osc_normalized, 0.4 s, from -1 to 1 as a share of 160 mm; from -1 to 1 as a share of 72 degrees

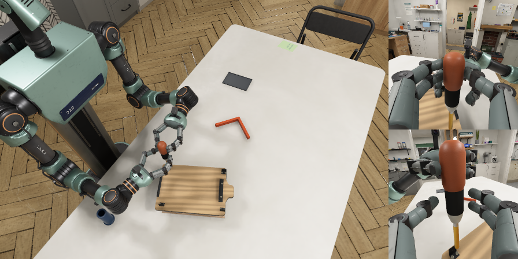R 494 -18 231, 19 98 2, 98 -19 -2, 47, tips 0 -32 146, 12 31 146, -12 32 146. L 497 -5 282, 16 -99 -6, -99 -16 0, 27, tips 0 23 145, 12 -21 146, -12 -21 146. Base. Camera 869 -334 1088, -32 46 -83, 86 51 -5

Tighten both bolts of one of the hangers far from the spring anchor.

[0.010, -0.002, -0.083, 0.000, 0.000, 0.000, 0.87, 0.000, 0.220, -0.087, 0.000, -0.178, -0.053, 0.000, -0.181, -0.053, 0.002, -0.003, -0.081, 0.000, 0.000, 0.000, 0.80, 0.000, 0.000, 0.000, 0.000, 0.000, 0.000, 0.000, 0.000, 0.000, 0.000, 0.000, 0.000]
